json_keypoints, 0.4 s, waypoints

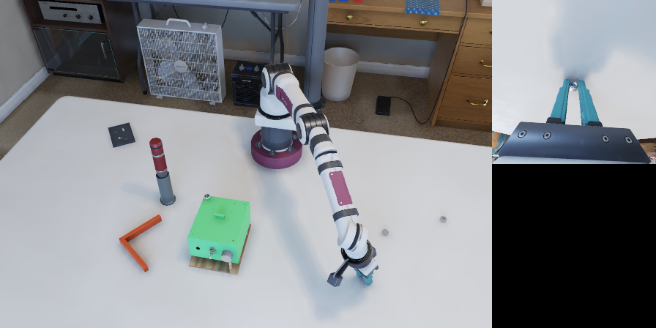R 442 313 775, -26 22 -94, -64 -77 0, 17. Camera 1150 214 1787, -71 -20 -68, -24 97 -3
{"arm": {"points": [473.6, 286.7, 887.6, 454.3, 326.9, 774.6, 430.4, 298.2, 774.7]}}

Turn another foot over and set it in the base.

{"arm": {"points": [467.6, 272.4, 916.9, 454.7, 303.6, 800.7, 434.7, 279.6, 800.7]}}
